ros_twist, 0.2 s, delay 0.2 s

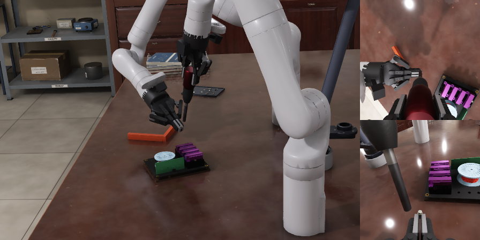R 407 -158 828, -58 63 -52, 79 58 -19, 1. L 348 -108 1007, 20 -24 -95, -68 67 -31, 38. Camera 175 1571 1524, 12 -92 -36, -99 -10 -7

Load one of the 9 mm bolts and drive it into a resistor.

right_twist: {linear: {x: 0.000, y: -0.006, z: 0.001}, angular: {x: 0.00, y: 0.00, z: 0.00}}
right_gripper: {position: 0.000}
left_twist: {linear: {x: 0.001, y: -0.004, z: -0.004}, angular: {x: 0.00, y: 0.00, z: 0.00}}
left_gripper: {position: 0.028}
